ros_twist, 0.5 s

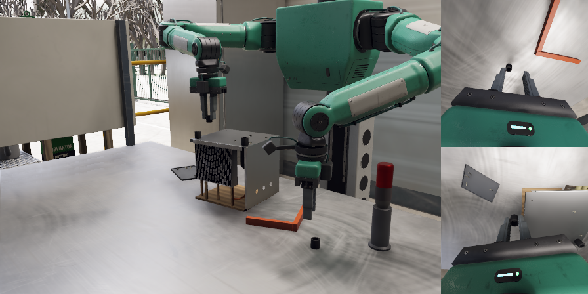R 537 -103 235, 0 0 -100, -34 94 0, 18. L 645 368 84, 0 -1 -100, -89 -46 1, 38. Camera 1343 864 438, -64 -73 -24, -75 67 -3

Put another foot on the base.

right_twist: {linear: {x: -0.078, y: 0.066, z: -0.038}, angular: {x: -0.01, y: -0.01, z: 0.30}}
right_gripper: {position: 0.000}
left_twist: {linear: {x: 0.010, y: 0.040, z: -0.108}, angular: {x: 0.01, y: 0.01, z: 0.07}}
left_gripper: {position: 0.038}
